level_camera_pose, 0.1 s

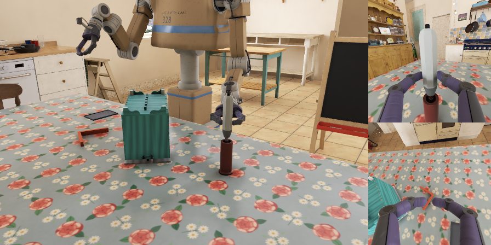R -439 157 1329, -26 75 -62, -80 19 56, 9, tips 0 -13 130, 0 13 130. L 133 319 904, -17 3 -98, -98 0 17, 23, tips 0 21 145, 0 -19 146. Base. Camera 494, 0 33 94, 100 1 0
R390539582474575438420519556009t500500500i500500500 L533580476483503402402500517023t500500500i500500500 B500500500

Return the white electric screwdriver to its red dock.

Ri500499500 L533581476483503402402500517008t500473487i500538479
